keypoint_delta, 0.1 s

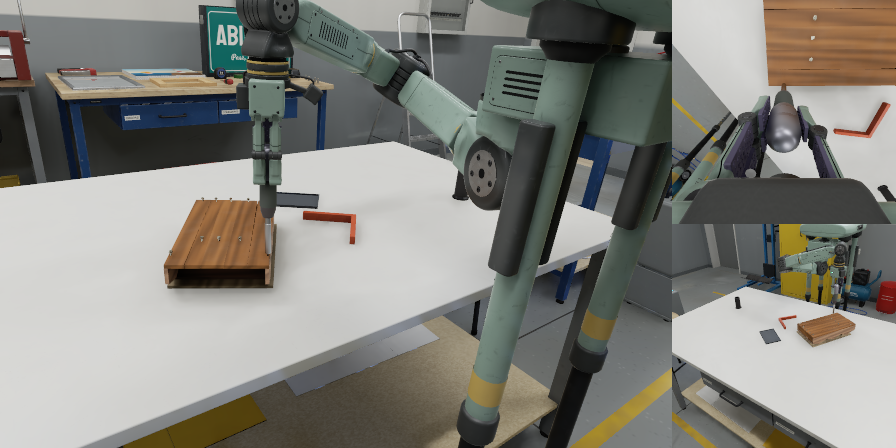R -101 234 747, 0 100 0, -8 0 100, 33. Base. Camera 460, 2 40 92, 100 -5 0

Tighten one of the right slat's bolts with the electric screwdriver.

R500503500499500518501500482 B500500500
